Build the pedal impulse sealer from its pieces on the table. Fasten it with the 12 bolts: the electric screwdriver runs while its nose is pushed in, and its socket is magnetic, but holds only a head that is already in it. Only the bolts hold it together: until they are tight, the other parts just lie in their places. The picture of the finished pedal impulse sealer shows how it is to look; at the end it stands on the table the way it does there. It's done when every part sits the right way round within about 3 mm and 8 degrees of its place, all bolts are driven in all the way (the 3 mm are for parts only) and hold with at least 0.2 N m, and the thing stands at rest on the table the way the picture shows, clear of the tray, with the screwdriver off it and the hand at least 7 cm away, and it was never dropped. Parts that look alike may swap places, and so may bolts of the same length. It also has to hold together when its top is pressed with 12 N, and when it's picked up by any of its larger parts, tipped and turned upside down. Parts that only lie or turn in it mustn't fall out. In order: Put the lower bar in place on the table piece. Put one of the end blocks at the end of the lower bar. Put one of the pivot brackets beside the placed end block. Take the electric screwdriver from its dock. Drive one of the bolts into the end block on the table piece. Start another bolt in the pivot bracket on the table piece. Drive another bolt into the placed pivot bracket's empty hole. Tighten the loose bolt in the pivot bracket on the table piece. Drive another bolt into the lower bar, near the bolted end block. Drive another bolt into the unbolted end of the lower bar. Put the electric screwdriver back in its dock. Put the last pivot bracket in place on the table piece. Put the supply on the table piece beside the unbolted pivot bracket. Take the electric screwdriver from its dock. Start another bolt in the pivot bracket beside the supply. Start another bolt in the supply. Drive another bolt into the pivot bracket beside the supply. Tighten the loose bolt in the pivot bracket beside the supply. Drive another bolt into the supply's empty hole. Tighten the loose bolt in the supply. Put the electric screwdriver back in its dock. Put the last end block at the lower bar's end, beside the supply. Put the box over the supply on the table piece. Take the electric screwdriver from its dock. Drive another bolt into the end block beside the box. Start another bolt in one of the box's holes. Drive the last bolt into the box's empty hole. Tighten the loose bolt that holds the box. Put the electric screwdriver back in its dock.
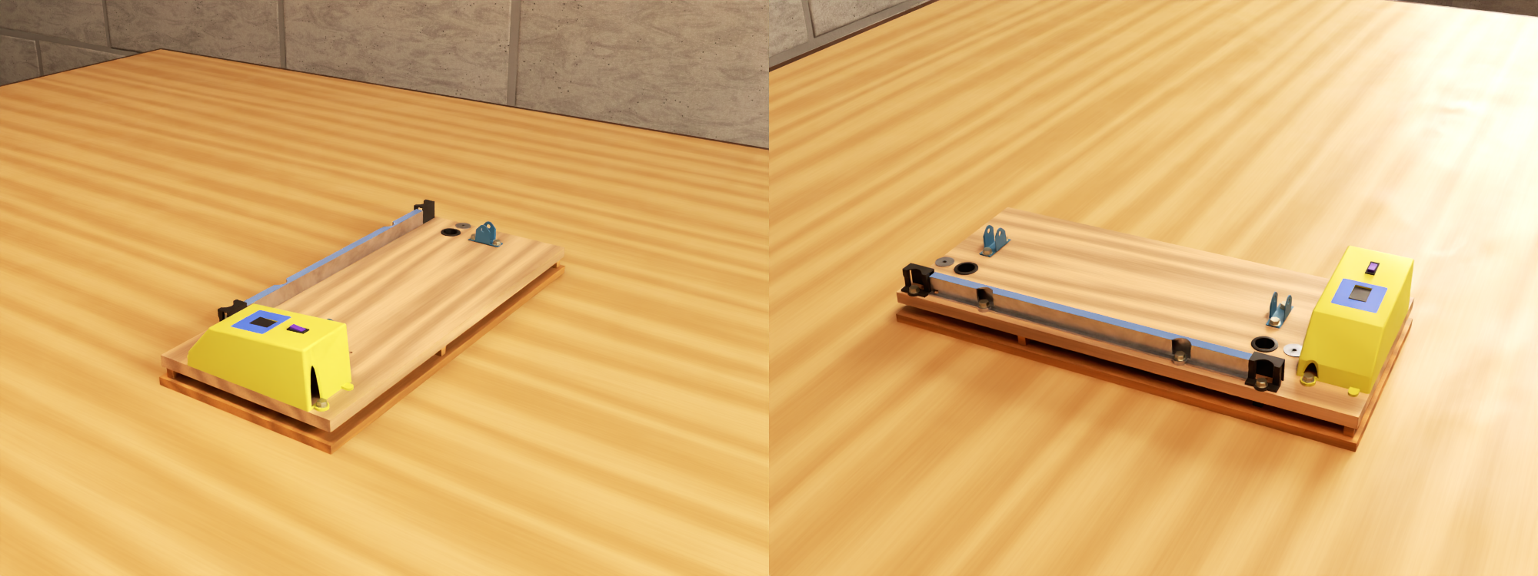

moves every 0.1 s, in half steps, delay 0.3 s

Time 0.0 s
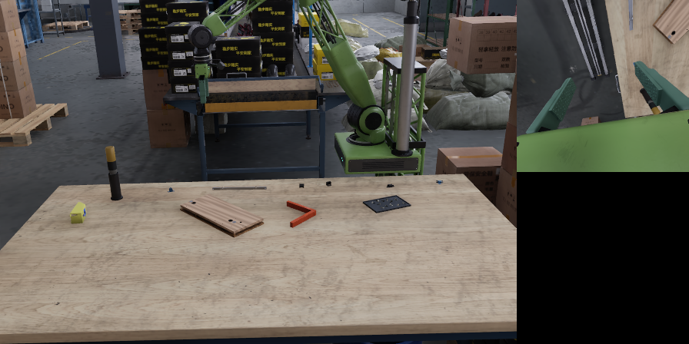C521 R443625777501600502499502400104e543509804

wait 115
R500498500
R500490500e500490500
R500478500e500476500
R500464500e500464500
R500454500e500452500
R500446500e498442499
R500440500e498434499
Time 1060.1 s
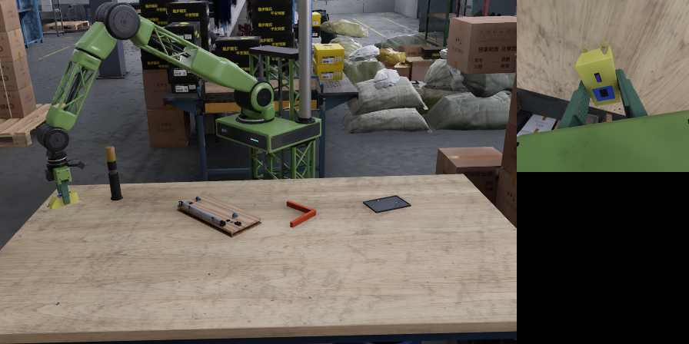C521 R321694681500600502557502418042e379540725

B471526505
B467531506
B463535506
B459538507
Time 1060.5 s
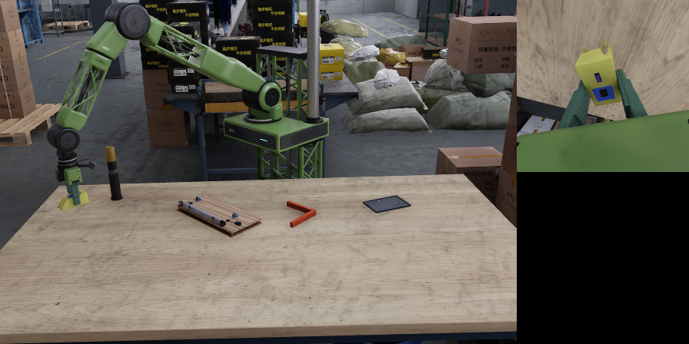C521 R335694679500600502558502418042e394540724

B456541508
B455544509
B453546509
B451548509
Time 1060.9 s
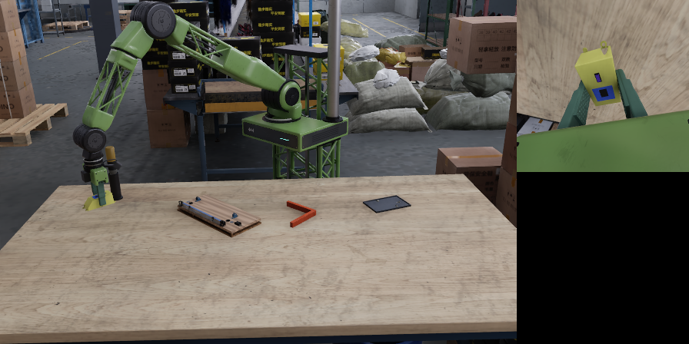C521 R361694675500600502559502420042e421540721

B450550509
B451550509
B452550509
B453549509
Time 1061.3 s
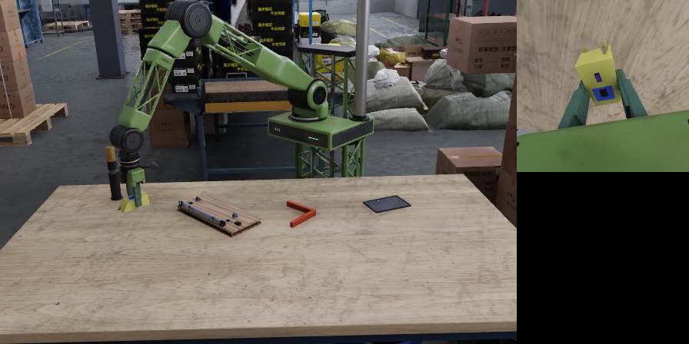C521 R400694669500600502562502422042e454540717

B454548508
B457546508
B460543508
B464540507
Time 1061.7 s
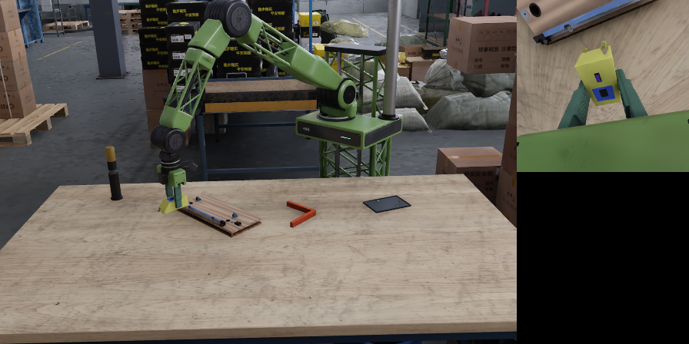C521 R434694664500600502564502423042e487540713

B468537506
B471532506
B475527505
B480522504
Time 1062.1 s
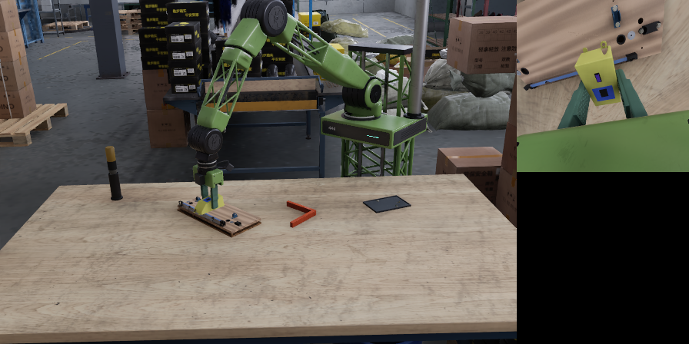C521 R459694660500600502566502425042e514540710

B485517503
B490512502
B495506501
hold
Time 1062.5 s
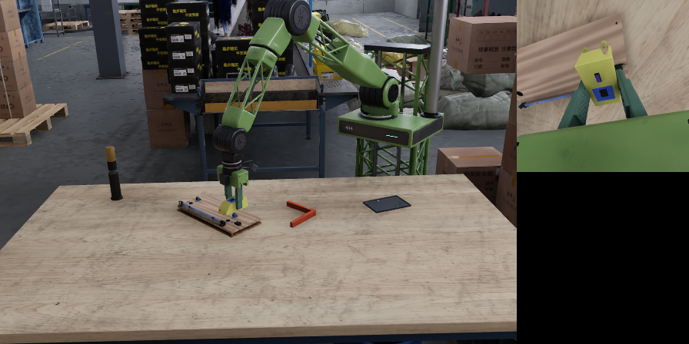C521 R477694658500600502567502425042e529540709

hold
hold
hold
hold
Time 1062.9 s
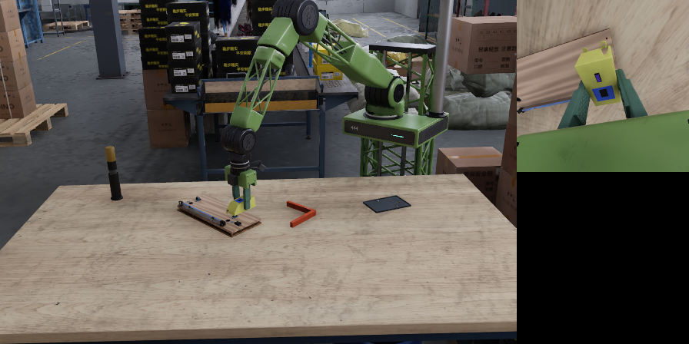C521 R480694657500600502567502426042e531540709

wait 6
R501504498
R505516496
R509528494
R510538492500498500500
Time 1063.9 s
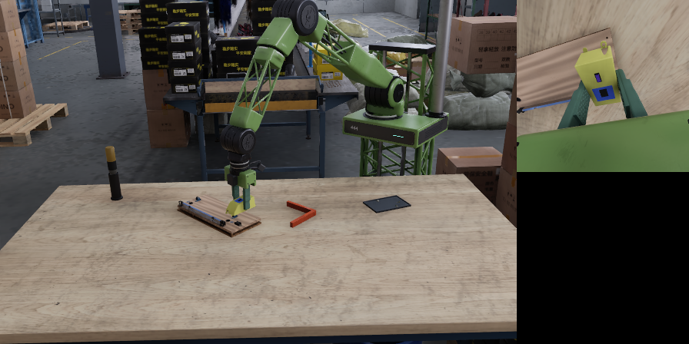C521 R480694657500600502567502426042e531540708

R509538494
R504532498
R500522500
hold
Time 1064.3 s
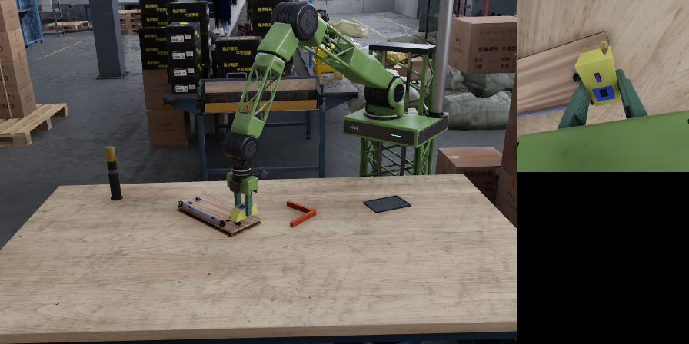C521 R483703656500600502568502426042e530545705

hold
hold
hold
hold
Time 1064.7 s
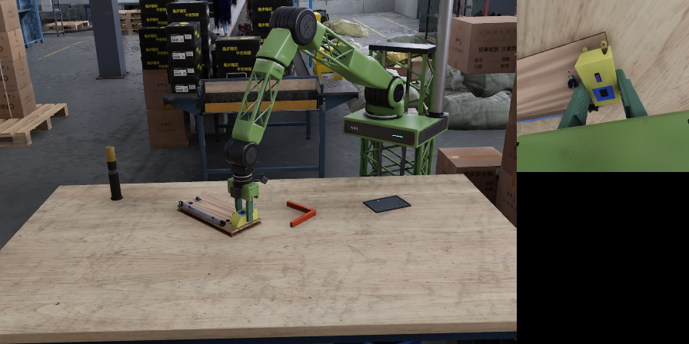C521 R483705656500600502568502426042e530547704

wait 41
R499502502499500502500
R496504502497498505500
R495504504495496507500
R498504503
R499504502
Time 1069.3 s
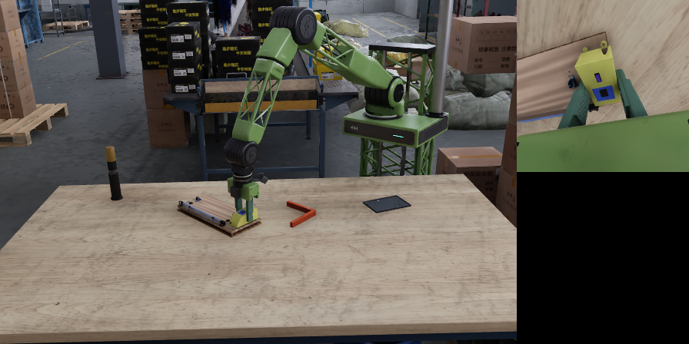C521 R482705656499600501568502426042e530547705

R500504500
R500504500
hold
R500504500
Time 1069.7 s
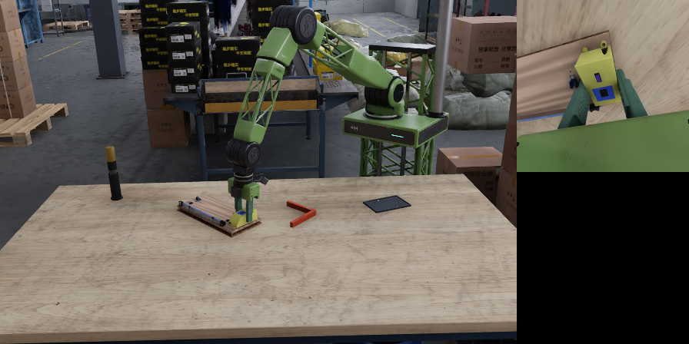C521 R482706656496600500569502427042e530547705

hold
R500506500
hold
R500500500
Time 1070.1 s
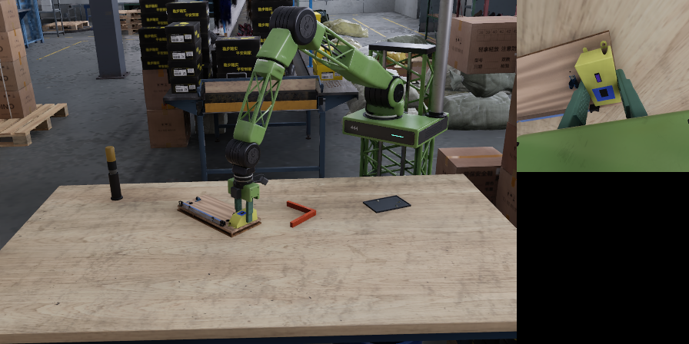C521 R482706656497600500569502427042e529547705

hold
hold
hold
hold
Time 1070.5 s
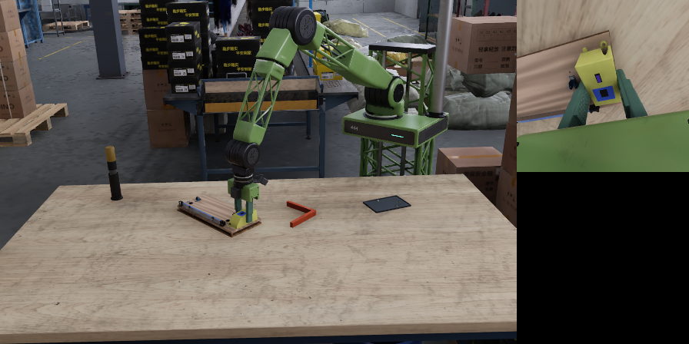C521 R482706656497600500569502427042e529547705

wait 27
R503500499
hold
hold
hold
hold
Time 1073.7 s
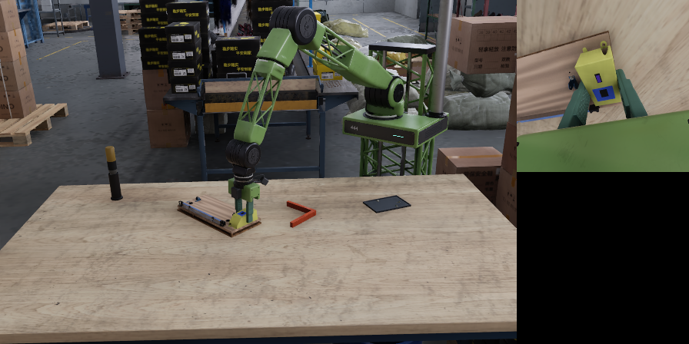C521 R482706656496600500569502427042e530547705

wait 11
R499500502
hold
hold
hold
hold
hold
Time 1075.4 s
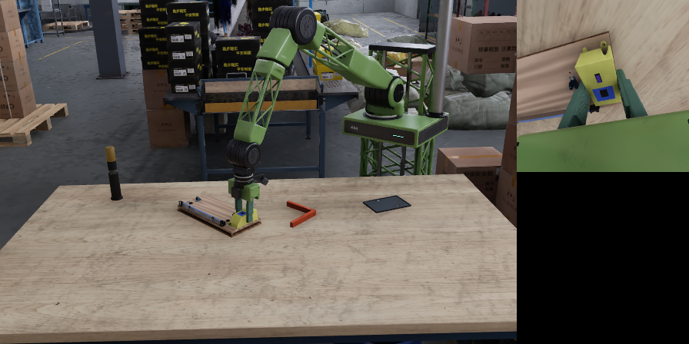C521 R482706656496600500569502427042e530547705

R500500500500500500514
hold
hold
R500500500500500500487
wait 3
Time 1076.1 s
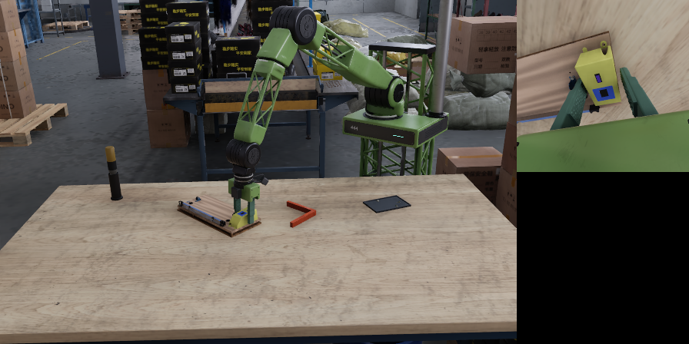C521 R482706656496600500569502427055e530547705

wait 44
R500500500500500500504
R500498500
R500494500
R500488500
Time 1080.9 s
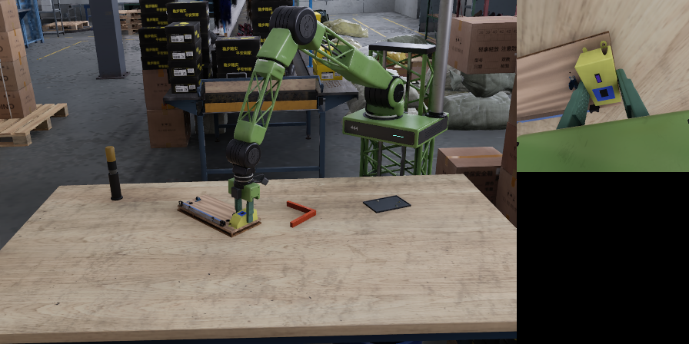C521 R482706656496600500569502427045e530547705

R500482500
R500474500
R500466500
R500448500
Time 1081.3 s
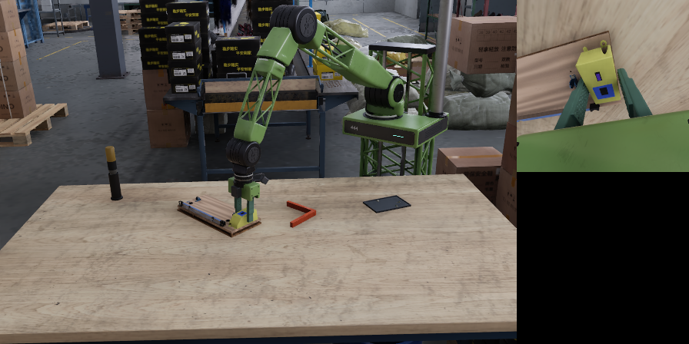C521 R482704656496600500569502427048e530545705

R499428502500500500505
R499412502
R501404498
R502402497500500500497
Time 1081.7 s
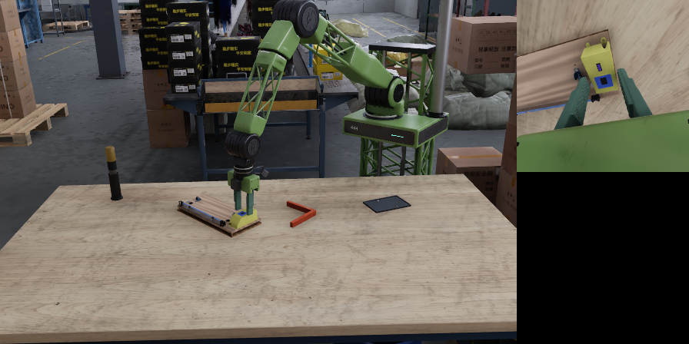C521 R482692656496600500569502427052e534537709

R500402500
R499402502
R500404500501500498500
R499404497
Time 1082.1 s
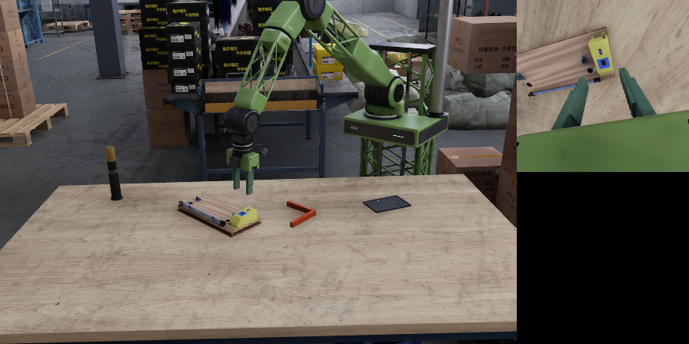C521 R482671656496600500569502427050e540524716

R498406496501500498500
R496404499
R490402500501500498500
R479404503
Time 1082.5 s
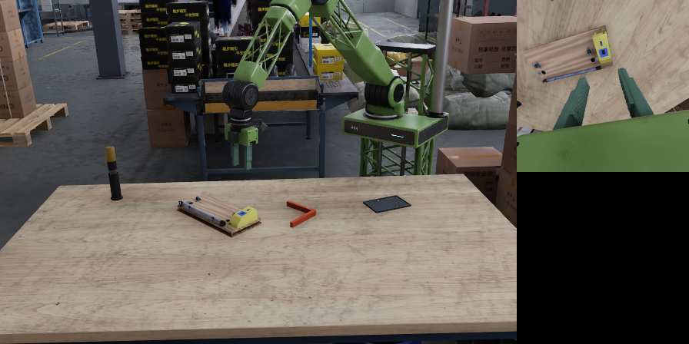C521 R482652656497600500569502427050e547513722

R466406501501500498500
R445430496
R422464490501500498500
R417490473
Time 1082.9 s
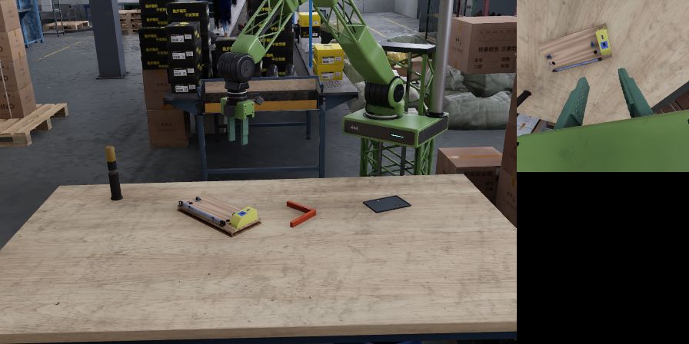C521 R478630656497600501569502427050e550506728

R427500448501500498500
R450516432
R467544427
R482566442500500500500
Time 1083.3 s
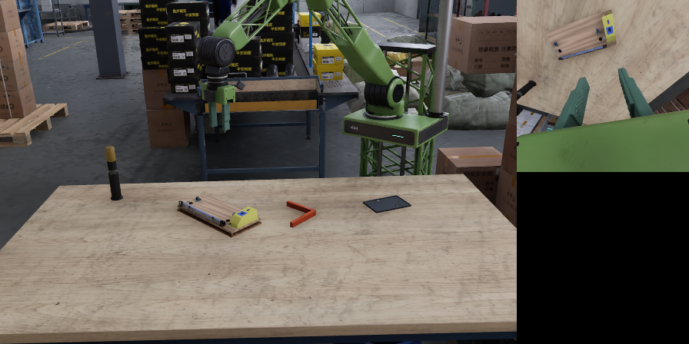C521 R460622650499600502569502427050e540516724

R490582464
R496582485500500500500
R499570494
R501556498
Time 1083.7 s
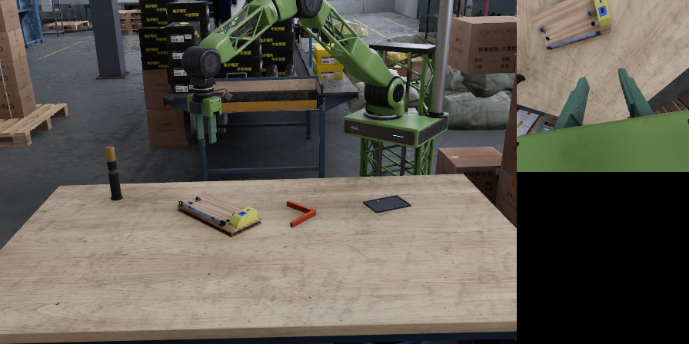C521 R456635638500600502569502427050e534531714

R500540500
R500522500
hold
hold
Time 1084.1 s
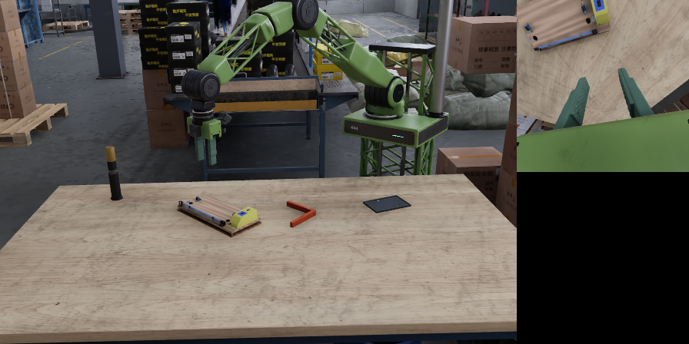C521 R455647637500600502569502427050e531536712

R499500502
hold
hold
B504497493
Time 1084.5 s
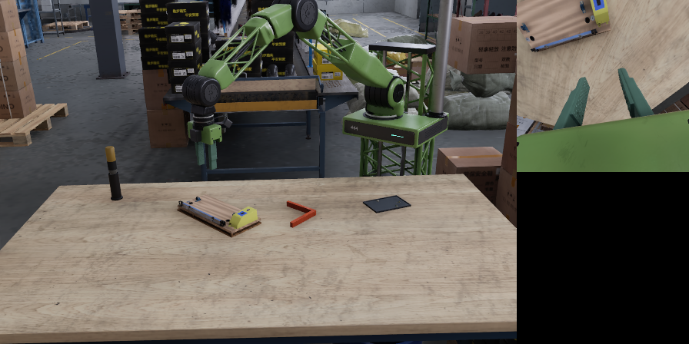C521 R455649637499600502569502427050e531537711

B510489480
B517479464
B526471450
B533467440
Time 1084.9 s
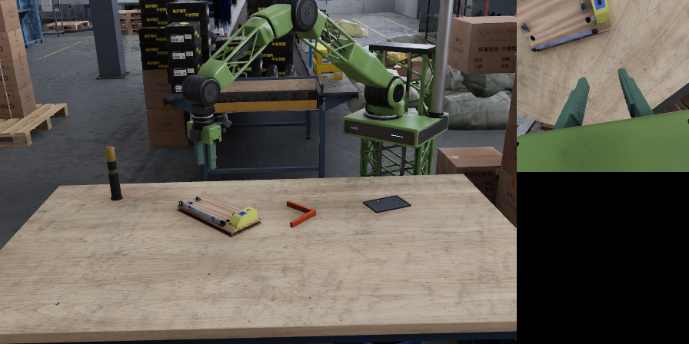C521 R452648640499600502568502426050e526537714

B537465434
B539466432
B539470435
B536475442
